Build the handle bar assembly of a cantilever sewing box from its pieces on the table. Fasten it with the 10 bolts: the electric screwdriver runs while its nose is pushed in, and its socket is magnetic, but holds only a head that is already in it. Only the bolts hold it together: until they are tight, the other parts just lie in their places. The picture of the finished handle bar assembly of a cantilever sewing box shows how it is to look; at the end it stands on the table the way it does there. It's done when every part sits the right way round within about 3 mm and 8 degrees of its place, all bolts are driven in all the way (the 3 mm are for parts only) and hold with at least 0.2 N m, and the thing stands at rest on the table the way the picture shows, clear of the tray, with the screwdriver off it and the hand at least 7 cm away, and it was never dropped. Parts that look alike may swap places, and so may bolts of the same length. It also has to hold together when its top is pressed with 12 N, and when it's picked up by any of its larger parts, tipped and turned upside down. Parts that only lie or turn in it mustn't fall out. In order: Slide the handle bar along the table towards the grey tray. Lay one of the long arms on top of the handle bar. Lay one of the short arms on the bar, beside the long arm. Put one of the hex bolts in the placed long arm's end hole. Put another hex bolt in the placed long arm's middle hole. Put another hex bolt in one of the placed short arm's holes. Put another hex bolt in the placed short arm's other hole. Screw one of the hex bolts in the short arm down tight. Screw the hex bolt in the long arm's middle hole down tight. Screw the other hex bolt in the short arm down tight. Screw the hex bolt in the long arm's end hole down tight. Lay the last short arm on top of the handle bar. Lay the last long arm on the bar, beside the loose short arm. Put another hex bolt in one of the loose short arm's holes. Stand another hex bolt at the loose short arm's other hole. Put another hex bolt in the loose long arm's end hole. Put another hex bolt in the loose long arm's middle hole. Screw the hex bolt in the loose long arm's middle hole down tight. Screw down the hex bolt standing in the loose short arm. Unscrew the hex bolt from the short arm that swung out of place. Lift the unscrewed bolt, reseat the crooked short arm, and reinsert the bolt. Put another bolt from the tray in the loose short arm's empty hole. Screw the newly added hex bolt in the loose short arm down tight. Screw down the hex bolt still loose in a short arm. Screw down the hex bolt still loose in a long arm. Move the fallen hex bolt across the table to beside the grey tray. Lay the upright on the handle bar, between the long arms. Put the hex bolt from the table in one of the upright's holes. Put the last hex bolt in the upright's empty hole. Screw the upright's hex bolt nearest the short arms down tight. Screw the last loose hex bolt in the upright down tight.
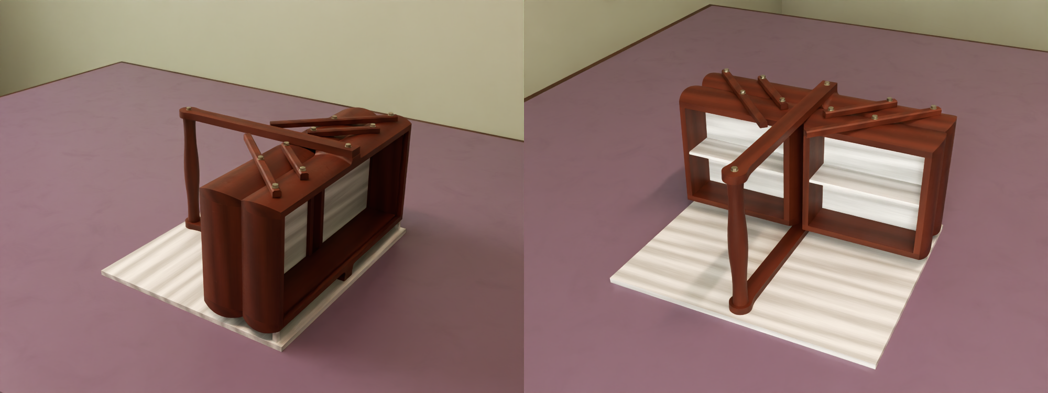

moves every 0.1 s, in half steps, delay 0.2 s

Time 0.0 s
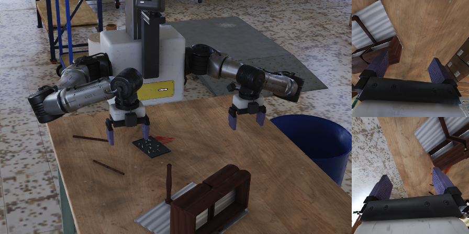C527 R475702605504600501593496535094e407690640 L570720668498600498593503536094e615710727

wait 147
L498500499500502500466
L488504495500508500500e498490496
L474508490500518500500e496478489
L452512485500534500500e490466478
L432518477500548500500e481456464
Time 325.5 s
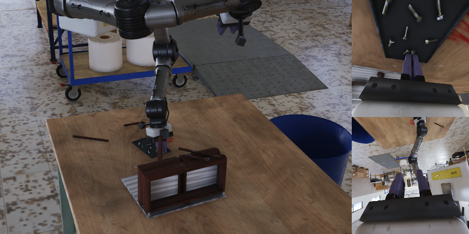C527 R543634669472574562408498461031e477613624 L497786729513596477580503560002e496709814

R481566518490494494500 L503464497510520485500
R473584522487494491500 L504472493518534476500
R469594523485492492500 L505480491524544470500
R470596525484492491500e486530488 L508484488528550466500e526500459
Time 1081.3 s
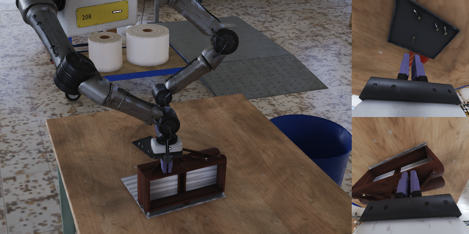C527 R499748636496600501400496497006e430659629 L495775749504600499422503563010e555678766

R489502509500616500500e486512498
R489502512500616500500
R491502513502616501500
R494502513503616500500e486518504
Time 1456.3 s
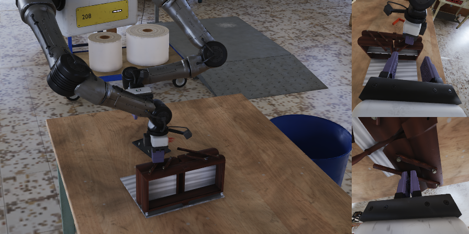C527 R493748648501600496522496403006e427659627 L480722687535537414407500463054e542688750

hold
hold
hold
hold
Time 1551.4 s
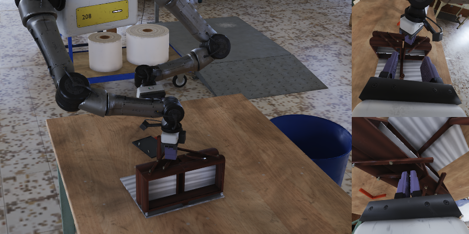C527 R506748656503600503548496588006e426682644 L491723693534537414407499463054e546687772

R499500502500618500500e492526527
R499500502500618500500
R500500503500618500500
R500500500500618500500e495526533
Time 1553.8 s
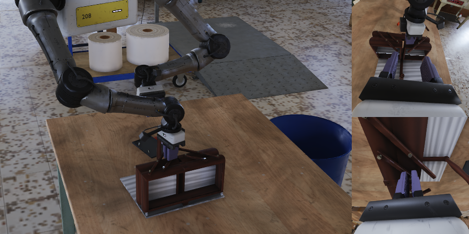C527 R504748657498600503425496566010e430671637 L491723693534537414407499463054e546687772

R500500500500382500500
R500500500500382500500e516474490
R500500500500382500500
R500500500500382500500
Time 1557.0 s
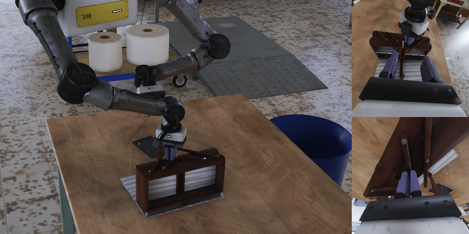C527 R504748657497600503417496555006e430671637 L491723693534537414407499463054e546687772

R500500500500618500500
R500500500501618498500
R500500500501618498500
R500500500500618500500e488524519
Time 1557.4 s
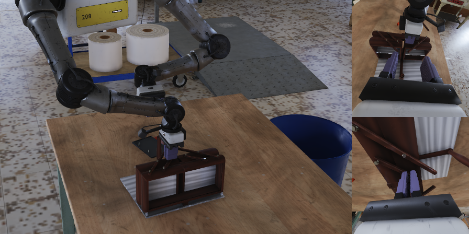C527 R505748657500600504490496599006e428677640 L491723693534537414407499463054e546688772

R500500500500618500500
R499498502500616500500
R499498502500618500500
R500500500500618500500e490526523
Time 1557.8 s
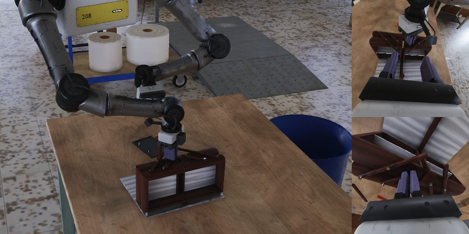C527 R506748656503600502571496570006e425683645 L491723693534537414407499463054e546687772

R500500500500618500500
R500500500498616499500
R502500501498616499500
R502500501500618500500e495524536
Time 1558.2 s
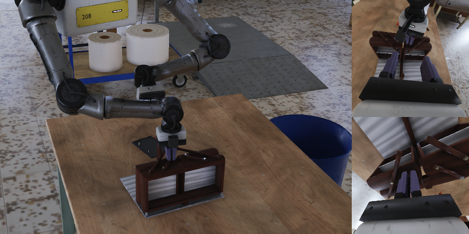C527 R506748654504600499600496501006e424689651 L491723693534537414407499463054e546687772

R502500501500618500500
R502500501500564500515
R502500501498470499504
R502500501500404497500e502478464
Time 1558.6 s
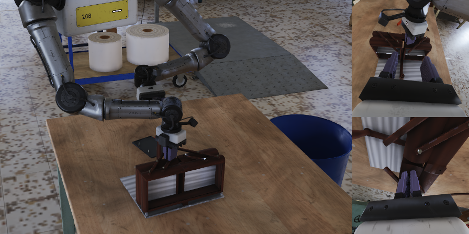C527 R505748653502600497577496437006e423694658 L491723693534537414407499463054e546687772

R502500501500384500500
R502500501500382500500
R500500500500382500500
R498500499500382500500e509468465
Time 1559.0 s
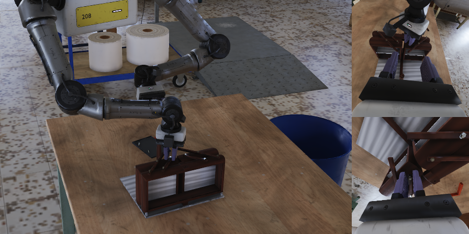C527 R506748655505600500598495517010e424689651 L491723693534537414407499463054e546687772

R501500498500382500500
R501498498500382500500
R500500500502382501500
R498500499500382500500
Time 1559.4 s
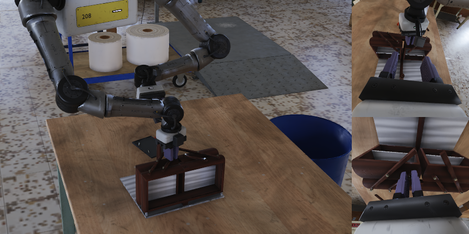C527 R506748656503600503549496587010e425682644 L491723693534537414407499463054e546687772

R500500500500382500500e513468477
R499500502500382500500
R500498500500382500500
R498500499500382500500
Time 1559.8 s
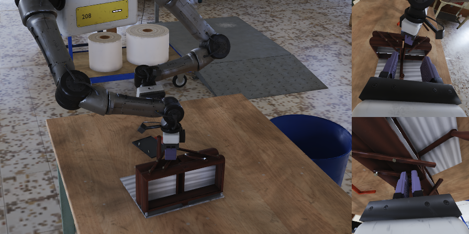C527 R505748657500600504463496593010e428676640 L491723693534537414407499463054e546687772

R498500499500382500500
R500500500500382500500e515470486
R503498500500382500500
R501498498500382500500
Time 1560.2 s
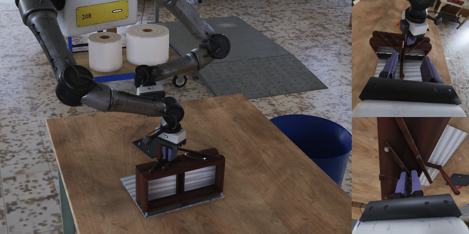C527 R503748657497600502405496530010e430670637 L491723693534537414407499463054e546687772

R500500500500382500500
R499500502500382500500
R500500500500382500500e517476493
R500500500500382500500
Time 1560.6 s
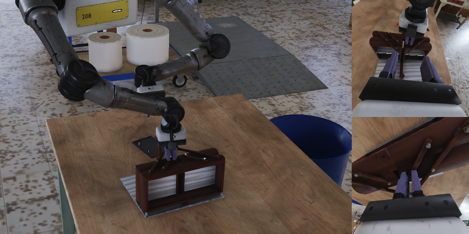C527 R502748655496600499411496455010e433666635 L491723693534537414407499463054e546687772

R501500498500382500500
R502500501500382500490
R502498501500382500500
R499500502500408500500e511482496
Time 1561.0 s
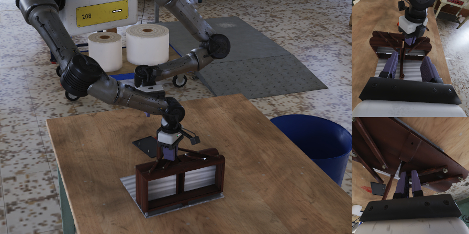C527 R503748654499600496490496401009e436661634 L491723693534537414407499463054e546687772

R499500502500456500500
R499500502500488500500
hold
hold
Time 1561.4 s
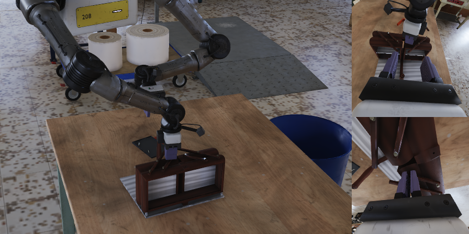C527 R504748653501600496521496402006e437659634 L491723693534537414407499463054e546687772

hold
hold
hold
hold
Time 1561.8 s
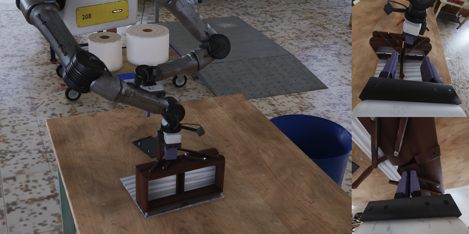C527 R504748653501600496521496402006e437659634 L491723693534537414407499463054e546687772

hold
hold
R499500502502506501500
R499500502502546501500
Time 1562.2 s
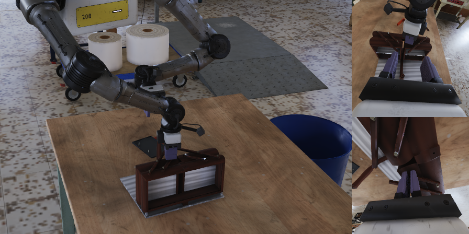C527 R504748653501600496520496402006e437659634 L491723693534537414407499463054e546687772

R499500502500592500500
R499500502500614500500
R499500502500618500500e489516504
R500500503500620500500
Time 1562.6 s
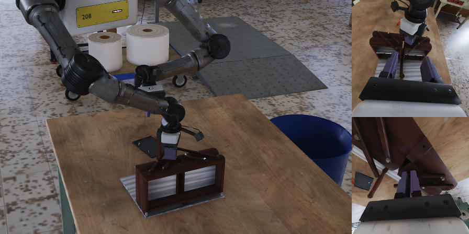C527 R503748654498600496456496411006e436662634 L491723693534537414407499463054e546687772

R500500503500620500500
R500500503503622500500
R500498503503622500500e488520505
R500498503501620498500
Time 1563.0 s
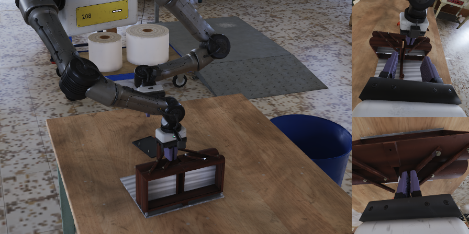C527 R502748655496600499405496468006e433666635 L491723693534537414407499463054e546687772

R502500504500620500500
R503500503501622498500
R503500503501622498500e488524511
R503500503501620498500
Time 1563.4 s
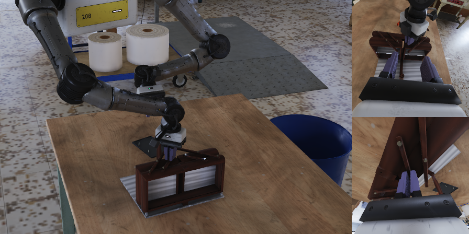C527 R503748657497600503423496563006e430671637 L491723693534537414407499463054e546687772

R503500503501620498500
R503500503501620498500
R503500500501620498500e490526518
R503500500501620498500
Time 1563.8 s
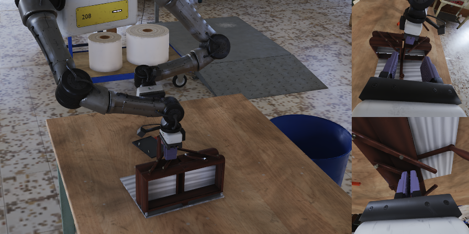C527 R505748657500600504501496600006e427677640 L491723693534537414407499463054e546687772

R503500500500622500500
R503500500500622500500
R504500498498620499500e492526525
R504500498498618499500
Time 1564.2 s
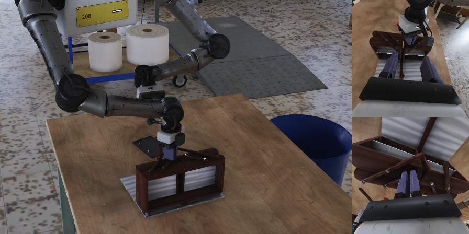C527 R506748656503600502579496561006e425683646 L491723693534537414407499463054e546687772

R503500497500620497500
R501500498500620497500
R501500498500620500500e495524533
R501500498500620500500
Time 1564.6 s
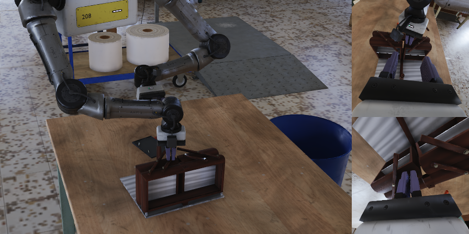C527 R506748654504600499597496476006e423690652 L491723693534537414407499463054e546687772

R501500498500608500515
R501500498498528499504
R501500498498436499500e501484474
R501500498500390500500
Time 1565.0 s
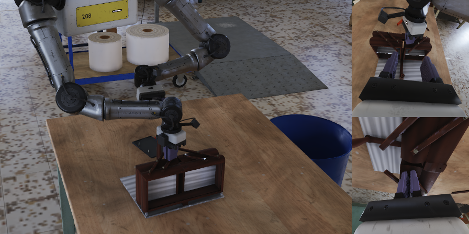C527 R505748653503600497573496432006e423693658 L491723693534537414407499463054e546687772

R500500500500380500500
R499500502500380500500
R498500499500380500500e509468463
R500498497500380500500
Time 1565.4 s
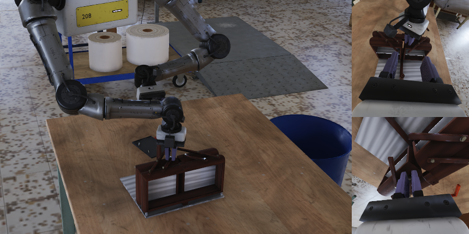C527 R506748655505600500599495510010e424688650 L491723693534537414407499463054e546687772

R501498498500382500500
R500500503502382501500
R499500502500382500500e511470475
R498500499500380500500
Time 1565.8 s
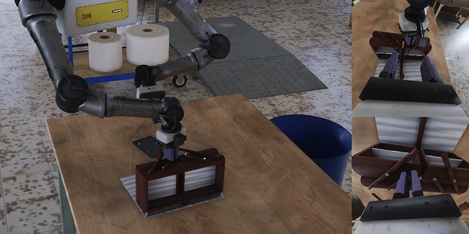C527 R506748656503600503554496584010e426682644 L491723693534537414407499463054e546687772

R498500499500380500500
R500500500500382500500
R500498500500382500500e514470481
R498498499500380500500
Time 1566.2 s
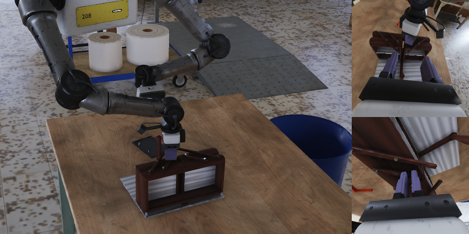C527 R505748657500600504468496595010e428676640 L491723693534537414407499463054e546687772

R500498500500380500500
R500500500500380500500
R502500501500380500500
R501500498500382500500e518472492
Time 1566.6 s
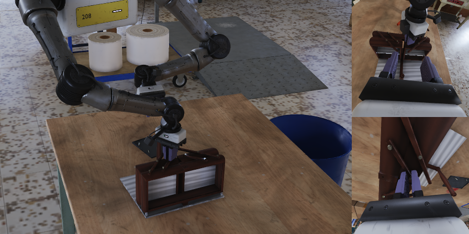C527 R503748657497600502406496534010e431670636 L491723693534537414407499463054e546687772

R501500498500382500500
R500500500500380500500
R499500502500380500500
R500500503500380500500
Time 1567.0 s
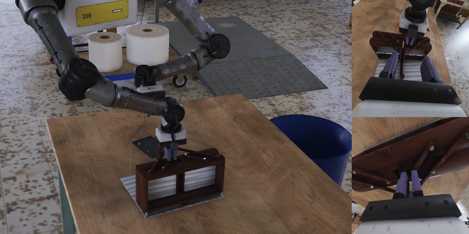C527 R503748655497600499415496448010e434665635 L491723693534537414407499463054e546687772

R503500500500380500490e517476496
R500500500500382500500
R501498498500388500500
R500498500500426500500
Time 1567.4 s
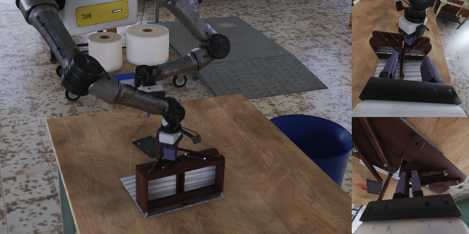C527 R504748654500600496498496400006e437660634 L491723693534537414407499463054e546687772

R500498500500472500500
R500498500500494500500
hold
hold
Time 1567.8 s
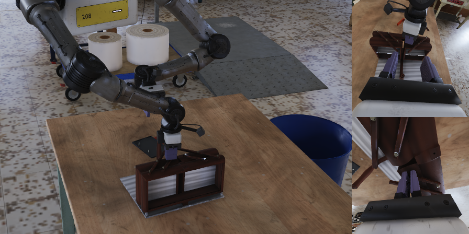C527 R504748653500600496521496402006e437659634 L491723693534537414407499463054e546687772

hold
hold
hold
hold
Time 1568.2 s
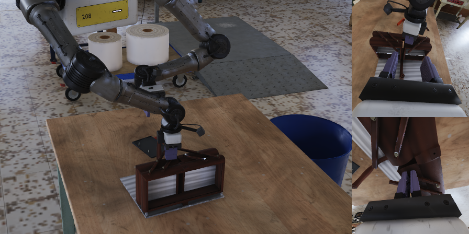C527 R504748653501600496521496402006e437659634 L491723693534537414407499463054e546687772

hold
hold
R500500500500518500500
R500500500500564500500
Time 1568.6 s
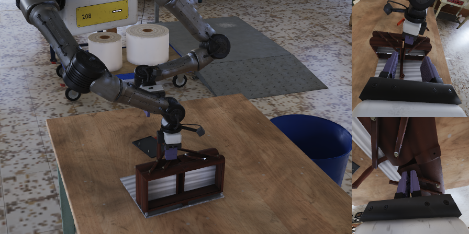C527 R504748653500600496519496402006e437659634 L491723693534537414407499463054e546687772

R498500499500604500500e492510501
R497500500500618500500
R497500500500618500500
R499498502500620500500
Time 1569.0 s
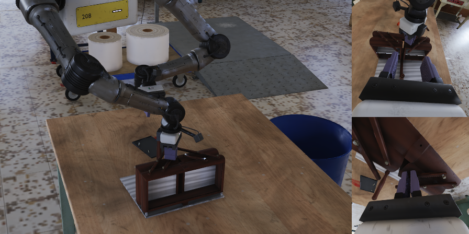C527 R503748654498600497447496415006e436661634 L491723693534537414407499463054e546687772

R499498502502620501500
R500500503502620501500e490518505
R500500503502618501500
R500500503500618500500
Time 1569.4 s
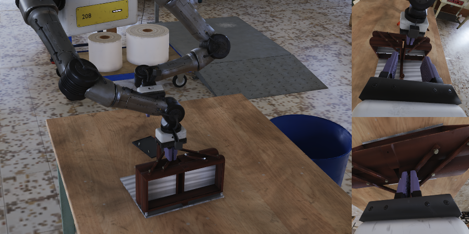C527 R503748656496600500401496489006e433666635 L491723693534537414407499463054e546687772

R500500503500618500500
R502500501501620498500
R503498503501620498500e488522511
R503498503501620498500
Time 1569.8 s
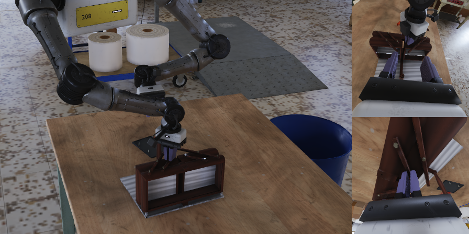C527 R504748657497600503429496570006e430672637 L491723693534537414407499463054e546688772

R503498503501620498500
R504500501501618498500
R504500501501618498500e491524519
R504498501498618499500
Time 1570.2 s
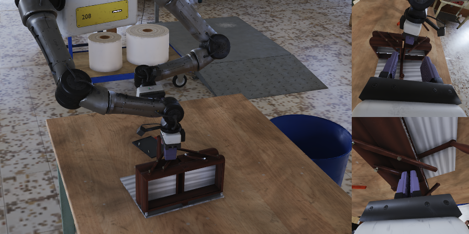C527 R505748657500600504499496600006e427678641 L491723693534537414407499463054e546687772

R504498498498620499500
R504500498500620497500
R504500498500620497500e492526525
R504498498498618499500
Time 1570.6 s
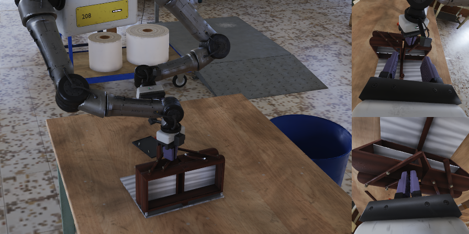C527 R506748656504600502584496554006e425684646 L491723693534537414407499463054e546687772

R504498498500618500500
R503498497498620499500
R503498497498620499500e493528532 L501500498
R503498497498620499500
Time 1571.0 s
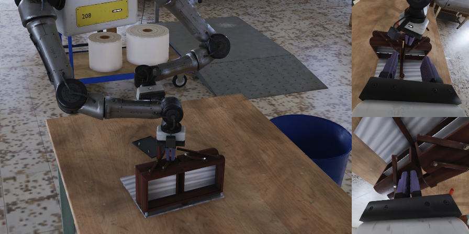C527 R506748654503600499594496467006e424690653 L491723693534537414407499463054e546687772

R501498496498582499515
R500498497498490499504
R500498497500412500500e502476467
R500498497500384500500
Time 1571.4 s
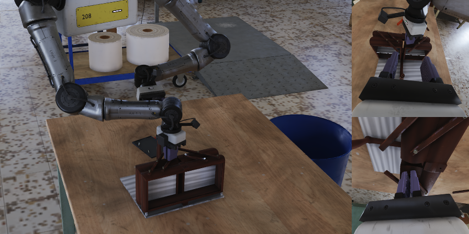C527 R505748654503600497577496436007e423693657 L491723693534537414407499463054e546687772

R500500500500380500500
R500502503500380500500e508470464
R500502500500382500500
R498500499500382500500
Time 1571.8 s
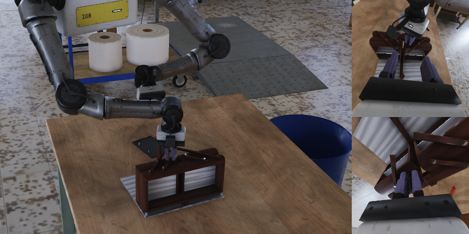C527 R506748655504600500598496519010e424687649 L491723693534537414407499463054e546687772

R500500503500382500500
R500500503500382500500e513468474
R501498498500380500500
R500498497500380500500
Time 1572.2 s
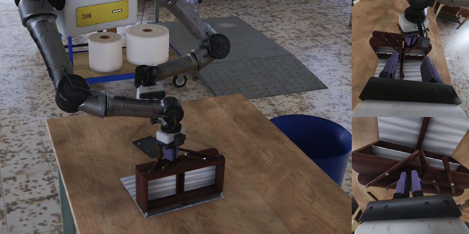C527 R506748657503600503537496593010e426680643 L491723693534537414407499463054e546687772

R500500500502382501500
R499500502502382501500
R500500500500382500500e515470483
R501500498498382499500
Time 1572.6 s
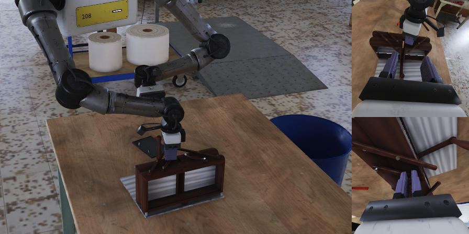C527 R504748657499600504451496587010e429675639 L491723693534537414407499463054e546687772

R500498500500382500500
R499500502500382500500
R500500500500380500500
R500500500500380500500
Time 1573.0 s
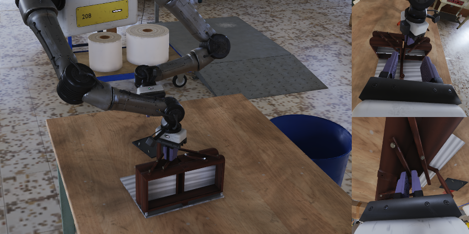C527 R503748657497600502404497527010e431669636 L491723693534537414407499463054e546687772

R503498500500382500500e518472492
R500500500500382500500
R500500500500382500500
R500500500500382500500
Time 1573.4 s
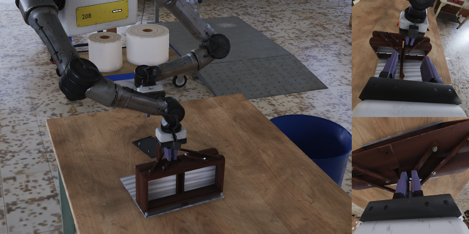C527 R503748655497600498426496433010e434664635 L491723693534537414407499463054e546687772

R500500500500382500490
R501500498500380500500e515478498
R500500500500400500500
R500498500500446500500
